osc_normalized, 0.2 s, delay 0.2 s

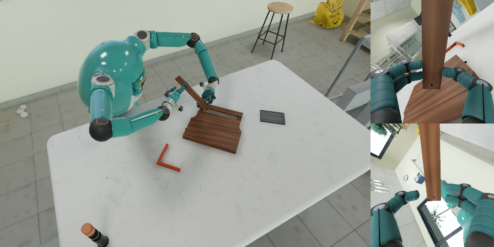R 426 -35 250, 6 99 -9, -71 -2 -71, 46, tips 0 -32 130, 12 31 131, -12 31 130. L 554 -15 123, -4 -100 3, -70 0 -72, 30, tips 0 25 129, 12 -23 130, -12 -23 130. Base. Camera 743 -926 1065, -20 61 -77, 95 30 -1

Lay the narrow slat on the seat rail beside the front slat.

[0.008, -0.220, -0.101, -0.306, -0.035, 0.025, 0.27, 0.000, 0.000, 0.000, 0.000, 0.000, 0.000, 0.000, 0.000, 0.000, 0.004, 0.018, -0.014, 0.110, -0.292, -0.027, 0.75, 0.000, 0.000, 0.000, 0.000, 0.000, 0.000, 0.000, 0.000, 0.000, 0.000, 0.000, 0.000]
